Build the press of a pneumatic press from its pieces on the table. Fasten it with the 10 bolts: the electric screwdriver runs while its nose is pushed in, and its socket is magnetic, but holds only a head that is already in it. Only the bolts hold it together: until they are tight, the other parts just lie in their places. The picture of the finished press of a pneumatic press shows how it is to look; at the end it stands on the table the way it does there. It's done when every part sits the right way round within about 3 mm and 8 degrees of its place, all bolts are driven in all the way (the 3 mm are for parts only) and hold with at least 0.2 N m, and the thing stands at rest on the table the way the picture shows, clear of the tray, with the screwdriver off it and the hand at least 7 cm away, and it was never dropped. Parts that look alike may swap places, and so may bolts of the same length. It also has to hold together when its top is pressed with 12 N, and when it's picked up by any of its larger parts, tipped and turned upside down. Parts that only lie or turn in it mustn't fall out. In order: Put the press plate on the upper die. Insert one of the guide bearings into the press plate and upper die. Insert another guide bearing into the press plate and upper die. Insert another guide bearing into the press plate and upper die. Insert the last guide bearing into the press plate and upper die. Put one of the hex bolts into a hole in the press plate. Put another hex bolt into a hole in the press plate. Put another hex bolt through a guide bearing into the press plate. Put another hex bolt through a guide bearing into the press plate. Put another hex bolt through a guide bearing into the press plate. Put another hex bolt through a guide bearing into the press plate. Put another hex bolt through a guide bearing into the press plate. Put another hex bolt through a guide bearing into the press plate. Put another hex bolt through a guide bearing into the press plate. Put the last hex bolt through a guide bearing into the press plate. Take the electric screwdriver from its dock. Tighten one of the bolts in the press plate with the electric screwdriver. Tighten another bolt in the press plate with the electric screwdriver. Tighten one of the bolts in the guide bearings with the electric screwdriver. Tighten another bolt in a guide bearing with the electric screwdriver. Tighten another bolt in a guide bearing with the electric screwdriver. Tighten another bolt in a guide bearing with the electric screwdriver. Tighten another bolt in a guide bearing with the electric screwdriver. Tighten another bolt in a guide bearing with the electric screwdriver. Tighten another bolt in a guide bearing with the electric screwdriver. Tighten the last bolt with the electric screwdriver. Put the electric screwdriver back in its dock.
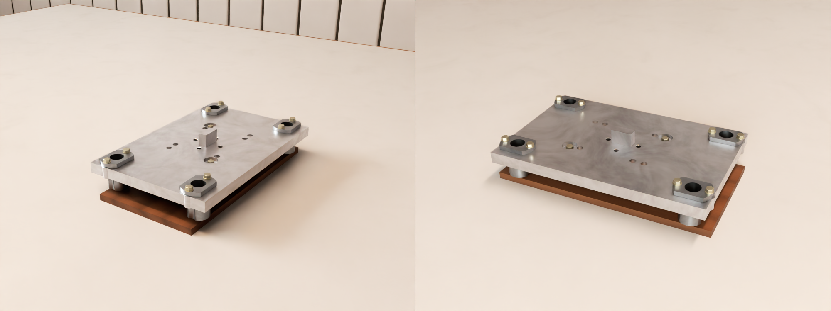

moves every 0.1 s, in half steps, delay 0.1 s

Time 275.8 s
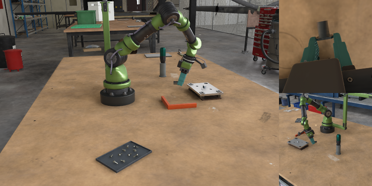C518 R554604595473596510531499595029e530509534

R535456497536492477500e466498430
R542462497540490469500
R548468496535490463500
R551472497528490457500
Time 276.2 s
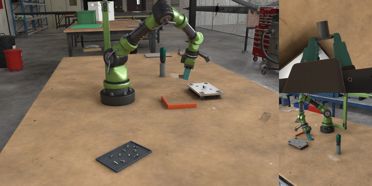C518 R562593594491593535521467592029e523508521

R550478495518490454500
R548484492509492451500
R546488492502494450500
R542492492496496452500
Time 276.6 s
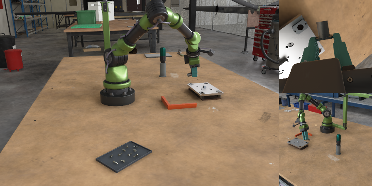C518 R572589593516587546503453588029e516507512

R536494494489498455500
R532496498486498460500
R523498499488500470500
R514500499492500480500
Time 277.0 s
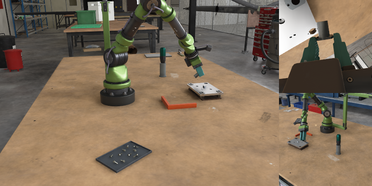C518 R581588592546579541484462591029e511495524

R510504498492500486500
R508504499491500488500
R512496497492502486500
R514494499492502484500
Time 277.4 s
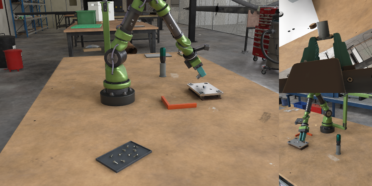C518 R583589592554576536480470593029e506487546

R516498498491502482500
R516502498487504479500
R516502498485504478500
R516502498485504478500
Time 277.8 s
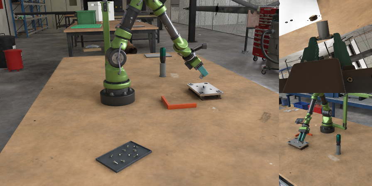C518 R586588592566569530478480595029e503486562

R516504496486504480500
R514504497485504482500
R512506497487504484500
R508508499490504487500
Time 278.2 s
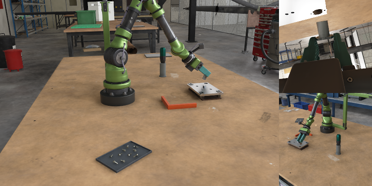C518 R590589591576562521479494597029e503488574

R506508498492502490500
R506510498495502493500
R504514499496502495500
R500510500
